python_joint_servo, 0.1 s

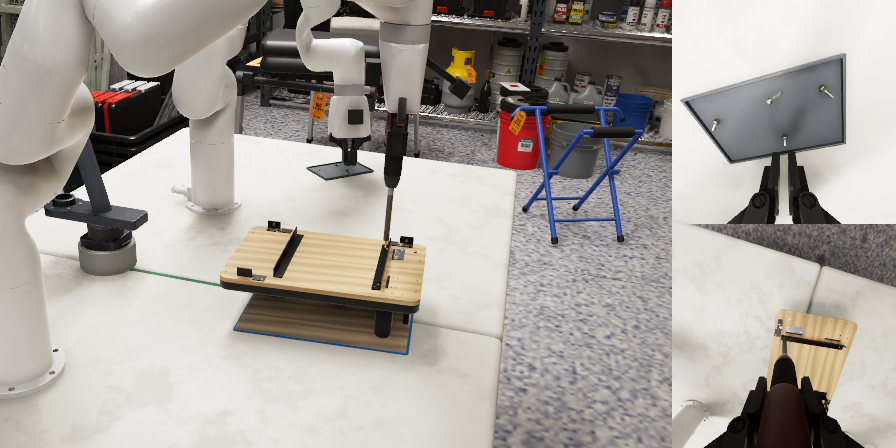R joints 5 29 50 77 -22 83 40, 501 56 292, 1 1 -100, 26 -97 -1, 34. L joints -5 14 -53 138 34 44 40, 294 645 51, 11 -19 -98, 83 55 -1, 8. Camera 670 -1010 610, -22 89 -40, 96 26 5
right.servo_j([0.093, 0.513, 0.878, 1.351, -0.390, 1.445, 0.690])
right.gripper.move(0.034)
left.servo_j([-0.079, 0.248, -0.927, 2.413, 0.586, 0.770, 0.690])
left.gripper.move(0.008)

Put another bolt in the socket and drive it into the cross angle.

right.servo_j([0.087, 0.510, 0.878, 1.370, -0.389, 1.430, 0.691])
right.gripper.move(0.000)
left.gripper.move(0.009)
